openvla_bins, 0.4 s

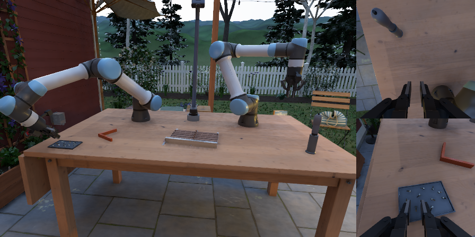R -670 91 1079, 23 54 81, 95 6 -31, 20. L 657 -148 1163, -1 96 29, -97 -8 23, 18. Camera 470, 1 -96 -28

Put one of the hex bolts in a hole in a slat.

114 142 145 170 141 122 59 128 128 128 128 128 128 53
